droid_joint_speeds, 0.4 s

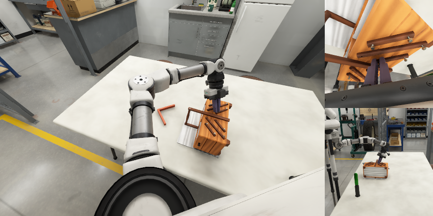R joints 2 92 91 81 59 89 -89, 569 -411 170, -49 -6 -87, 12 -99 0, 6. Torso joints 637. Base. Head -16 49. Camera 245 -21 666, 63 -18 -76, -27 -96 0

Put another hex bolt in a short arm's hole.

[0.00, 0.00, 0.00, 0.01, 0.00, 0.00, 0.00, 0.81, 0.000, 0.000, 0.000, 0.000, 0.00, 0.00]
